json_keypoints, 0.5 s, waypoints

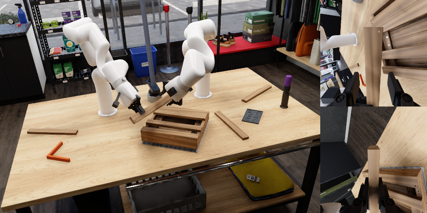R 512 -191 233, 58 40 -70, -58 -40 -71, 15. L 479 -39 256, -58 -40 -71, 59 41 -70, 53. Camera 1753 -376 946, -85 20 -49, 26 96 -6
{"right": {"points": [441.4, -239.8, 317.4, 521.7, -184.4, 245.4, 501.4, -198.4, 220.5]}, "left": {"points": [548.4, 9.0, 341.9, 500.7, -24.0, 230.6, 457.9, -53.9, 281.9]}}

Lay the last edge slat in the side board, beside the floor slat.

{"right": {"points": [441.4, -240.1, 317.7, 517.3, -187.5, 240.5, 505.6, -195.6, 226.1]}, "left": {"points": [530.5, -5.4, 320.1, 480.1, -39.9, 211.8, 441.9, -66.6, 257.9]}}
